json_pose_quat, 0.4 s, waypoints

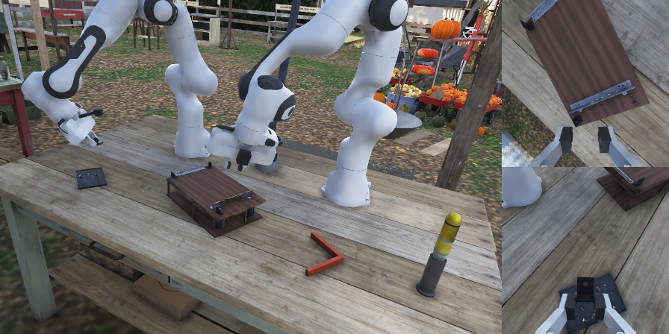R 461 -499 146, -38 53 -76, 81 59 2, 19. L 437 75 201, -2 -32 -95, -62 75 -24, 28. Camera 1263 511 648, -82 -38 -43, -45 89 8
{"right": {"position": [0.461, -0.499, 0.146], "rotation": [0.308, -0.421, -0.837, -0.164], "gripper": 0.019}, "left": {"position": [0.437, 0.075, 0.201], "rotation": [0.060, 0.322, -0.933, 0.150], "gripper": 0.028}}

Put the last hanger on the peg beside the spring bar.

{"right": {"position": [0.475, -0.374, 0.168], "rotation": [0.368, -0.463, -0.783, -0.192], "gripper": 0.000}, "left": {"position": [0.454, 0.065, 0.233], "rotation": [0.133, 0.522, -0.820, 0.193]}}
